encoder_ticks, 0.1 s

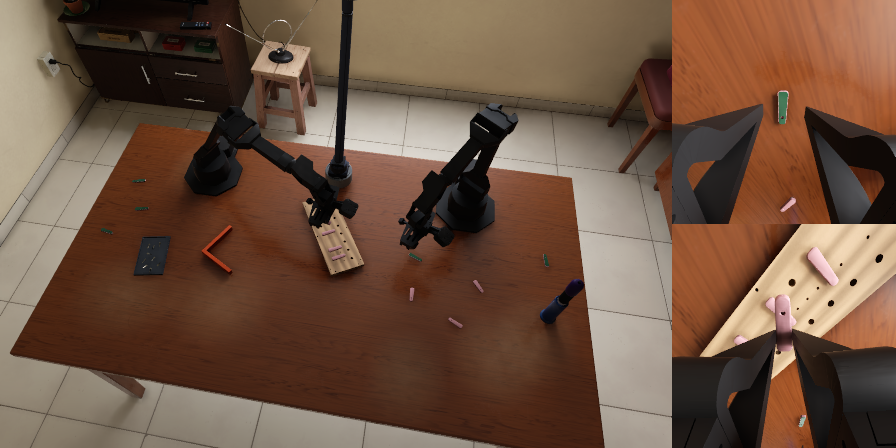R joints 65 32 68 6 77 -12, 260 7 95, -6 9 -99, -97 23 8, 12. L joints 38 -6 127 0 59 -77, 286 294 75, 0 -1 -100, -91 42 -1, 34. Camera 1114 200 1395, -54 -10 -83, -18 98 -1
2789,2415,2820,2112,2922,1907,12,2479,1979,3493,2049,2716,1168,34

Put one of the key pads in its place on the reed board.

2785,2459,2751,2132,2934,1739,2,2479,1979,3493,2049,2716,1168,34
